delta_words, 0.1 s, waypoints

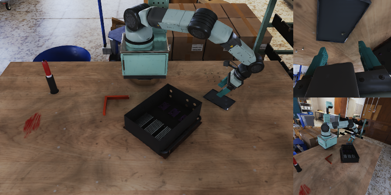R 393 820 959, -49 86 15, -29 0 -96, 73. Camera 897, 0 67 74, 100 0 0

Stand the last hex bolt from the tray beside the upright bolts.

R left 3 down 4 away 1 tipaway 1 ccw 9 tipleft 3 close 7
